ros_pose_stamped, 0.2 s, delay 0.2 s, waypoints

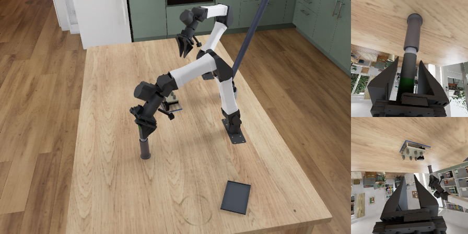R 226 -164 199, 52 52 -68, -71 71 -1, 22. L 501 395 134, 60 13 -79, -21 98 0, 52. Camera 510 1535 1064, -11 -79 -60, -99 16 -4
right_pose: {position: {x: 0.2259, y: -0.1636, z: 0.1990}, orientation: {x: -0.352, y: 0.845, z: 0.152, w: 0.372}}
right_gripper: {position: 0.0224}
left_pose: {position: {x: 0.5011, y: 0.3954, z: 0.1337}, orientation: {x: -0.102, y: 0.940, z: 0.035, w: 0.324}}
left_gripper: {position: 0.0516}

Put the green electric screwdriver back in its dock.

right_pose: {position: {x: 0.2262, y: -0.1631, z: 0.1998}, orientation: {x: -0.352, y: 0.847, z: 0.151, w: 0.369}}
left_pose: {position: {x: 0.4798, y: 0.3887, z: 0.1337}, orientation: {x: -0.101, y: 0.941, z: 0.033, w: 0.322}}
left_gripper: {position: 0.0513}
